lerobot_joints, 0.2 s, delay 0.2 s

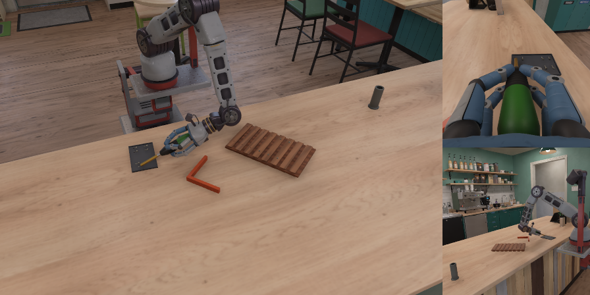R joints -15 50 110 -61 73 -111, 777 -88 70, -10 -89 -44, -99 10 1, 6, tips 20 -10 145, 18 13 146, -18 13 145, -18 -11 145. Torso joints 355. Base. Camera 1757 -284 928, -70 28 -66, 38 93 0
{"j1.pos": -15.2, "j2.pos": 49.8, "j3.pos": 109.6, "j4.pos": -61.2, "j5.pos": 73.0, "j6.pos": -110.7, "grip.pos": 5, "thumb_x.pos": 20.5, "thumb_y.pos": -9.6, "thumb_z.pos": 144.6, "index_x.pos": 18.4, "index_y.pos": 12.9, "index_z.pos": 145.8, "middle_x.pos": -18.4, "middle_y.pos": 12.6, "middle_z.pos": 144.8, "ring_x.pos": -18.4, "ring_y.pos": -11.3, "ring_z.pos": 145.3, "t1.pos": 355.0, "forward.pos": 0.0, "left.pos": 0.0, "turn_left.pos": 0.0}

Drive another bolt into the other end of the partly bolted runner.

{"j1.pos": -16.1, "j2.pos": 46.9, "j3.pos": 109.8, "j4.pos": -59.4, "j5.pos": 73.1, "j6.pos": -112.6, "grip.pos": 0, "thumb_x.pos": 18.4, "thumb_y.pos": 2.5, "thumb_z.pos": 138.5, "index_x.pos": 19.4, "index_y.pos": -9.1, "index_z.pos": 134.8, "middle_x.pos": -18.4, "middle_y.pos": -7.7, "middle_z.pos": 134.7, "ring_x.pos": -18.4, "ring_y.pos": 8.9, "ring_z.pos": 136.1, "t1.pos": 355.1, "forward.pos": 0.0, "left.pos": 0.0, "turn_left.pos": 0.0}
